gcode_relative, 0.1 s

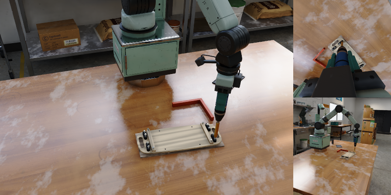R 511 104 949, 0 1 -100, 79 -61 0, 36. Camera 1178 -361 1541, -77 24 -59, 30 95 0

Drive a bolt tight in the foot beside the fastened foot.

G91 G1 X0.0 Y0.0 Z0.0 A0.0 B0.0 C0.0 S26.8
